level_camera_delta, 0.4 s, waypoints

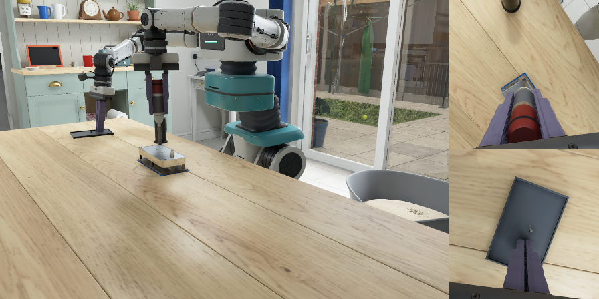R -484 336 1574, -11 99 -9, -64 0 77, 2. L -197 204 1225, 0 100 0, 99 0 13, 31. Base. Camera 1112, 0 26 97, 100 0 0

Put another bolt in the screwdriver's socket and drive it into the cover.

R510464486501512484498 L499485500500500501469 B500500500
